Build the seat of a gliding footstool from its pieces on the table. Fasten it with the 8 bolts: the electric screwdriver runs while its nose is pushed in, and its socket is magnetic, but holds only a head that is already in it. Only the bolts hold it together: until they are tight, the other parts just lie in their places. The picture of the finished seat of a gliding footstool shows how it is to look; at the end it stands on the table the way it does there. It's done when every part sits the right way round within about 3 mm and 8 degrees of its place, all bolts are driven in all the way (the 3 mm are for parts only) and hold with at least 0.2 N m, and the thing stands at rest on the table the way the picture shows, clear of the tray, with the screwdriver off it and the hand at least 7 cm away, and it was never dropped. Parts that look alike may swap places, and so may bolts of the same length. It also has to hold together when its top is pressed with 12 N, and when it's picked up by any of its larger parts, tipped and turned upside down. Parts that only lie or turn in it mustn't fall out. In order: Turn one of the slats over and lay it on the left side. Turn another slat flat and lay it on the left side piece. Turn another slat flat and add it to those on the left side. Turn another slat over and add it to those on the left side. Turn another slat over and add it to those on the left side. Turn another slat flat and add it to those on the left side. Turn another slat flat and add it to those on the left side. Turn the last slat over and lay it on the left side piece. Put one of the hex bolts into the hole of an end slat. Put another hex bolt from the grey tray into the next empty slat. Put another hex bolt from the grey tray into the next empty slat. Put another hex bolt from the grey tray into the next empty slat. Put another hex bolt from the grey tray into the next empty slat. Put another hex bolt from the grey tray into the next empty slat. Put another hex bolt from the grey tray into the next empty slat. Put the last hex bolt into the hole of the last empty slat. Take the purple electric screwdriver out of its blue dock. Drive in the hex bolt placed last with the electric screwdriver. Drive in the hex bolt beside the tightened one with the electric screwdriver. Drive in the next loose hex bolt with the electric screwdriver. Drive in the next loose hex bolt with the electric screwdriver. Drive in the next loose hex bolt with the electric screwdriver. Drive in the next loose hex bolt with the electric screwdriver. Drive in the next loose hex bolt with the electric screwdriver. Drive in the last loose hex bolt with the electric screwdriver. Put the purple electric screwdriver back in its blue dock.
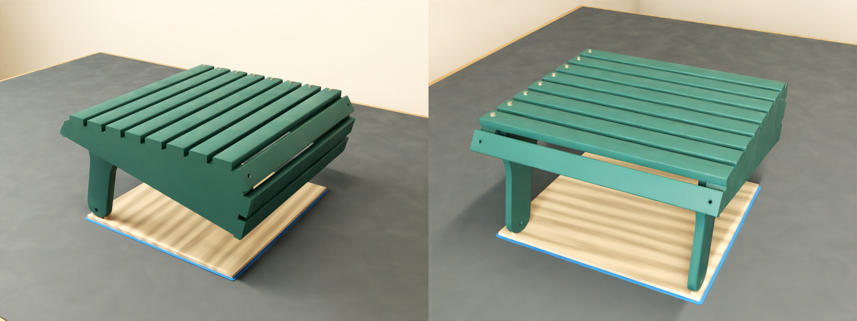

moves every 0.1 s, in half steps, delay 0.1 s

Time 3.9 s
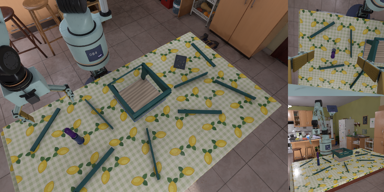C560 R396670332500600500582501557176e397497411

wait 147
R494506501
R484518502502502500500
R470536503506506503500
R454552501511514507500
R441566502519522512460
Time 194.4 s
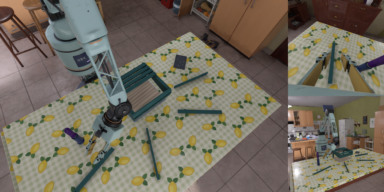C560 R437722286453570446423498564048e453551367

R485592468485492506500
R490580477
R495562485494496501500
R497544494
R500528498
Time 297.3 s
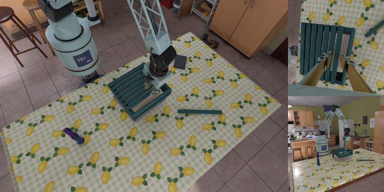C560 R515703384489598516564519426039e472524411

R574492486514460477500
R572498485515454469510
R570502483514452465500
R566502483510452461500
R564502485504452460500
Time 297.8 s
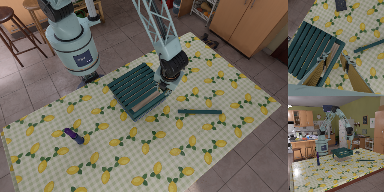C560 R535701380502597526591509459048e474530405

R560502484502454460500
R564500487498456460500
R566502485494458457500
R564502487490458459500
R562502484486458460500
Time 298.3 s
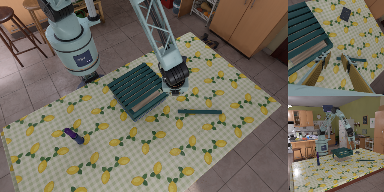C560 R552702376522593530597476501049e474535400

R564504485484460460500
R566506487480462460500
R566506487476462461500
R565508491474462465500
R563512491471466467500
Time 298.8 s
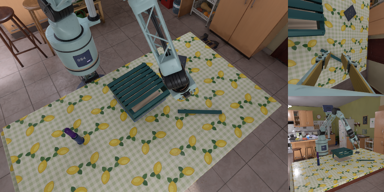C560 R569703372540588527579452539049e477538399

R561518490469468469500
R557520492467470472500
R553526491466472476500
R547532493468474479500
R541534492468474481500
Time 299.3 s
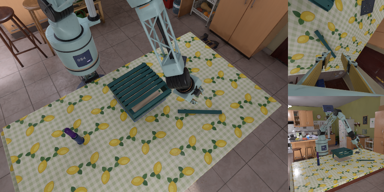C560 R586709370554582518545454576049e485546400

R535538496466476482500
R532542497465478486500
R526544499467480488500
R520546498469480491500
R516548498469482491500
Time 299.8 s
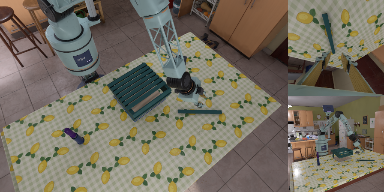C560 R595719369561579508521475595049e492555401

R518554500469482493500
R518562500470482497500
R518566498476486497500
R516564498482492498500
R512552497
